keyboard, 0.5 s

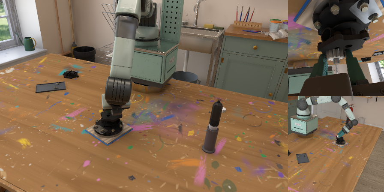R -100 458 753, -15 71 68, -98 0 -22, 38. Camera 545, 2 47 88, 100 -3 0

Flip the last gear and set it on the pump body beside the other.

> d1 r5 z14
